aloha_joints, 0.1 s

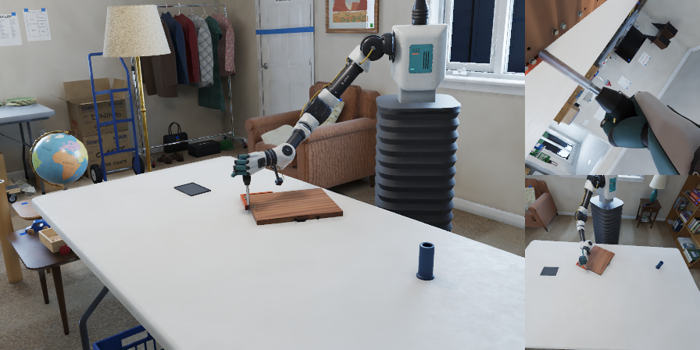R joints 1 41 51 -86 -33 53, 412 -707 157, 3 -100 -6, 100 3 0, 0, tips 35 64 102, 20 38 68, 5 37 67, -9 34 62, -23 34 57. Torso joints 420. Base. Camera 2206 -254 692, -94 -17 -29, -17 98 -4
[0.019, 0.724, 0.887, -1.506, -0.581, 0.920, 0.00, 0.035, 0.064, 0.102, 0.020, 0.038, 0.068, 0.005, 0.037, 0.067, -0.009, 0.034, 0.062, -0.023, 0.034, 0.057, 0.420, 0.000, 0.000, 0.000]

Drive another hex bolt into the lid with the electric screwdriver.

[0.018, 0.723, 0.888, -1.506, -0.583, 0.916, 0.00, 0.035, 0.065, 0.102, 0.021, 0.047, 0.057, 0.005, 0.045, 0.057, -0.009, 0.043, 0.053, -0.023, 0.043, 0.051, 0.420, 0.000, 0.000, 0.000]
